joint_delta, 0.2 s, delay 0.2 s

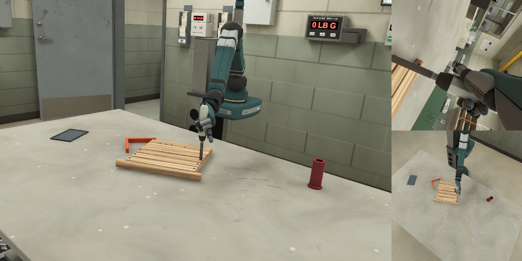R joints 69 37 105 -39 -73, 283 -666 149, -27 -90 -35, 94 -33 10, 0, tips 65 95 79, 21 32 68, 4 34 59. Torso joints 508. Base. Camera 977 -1580 501, -57 77 -29, 79 60 6

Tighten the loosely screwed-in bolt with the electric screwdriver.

R502506501493499500t499500501i501502495m501505495 B500500500
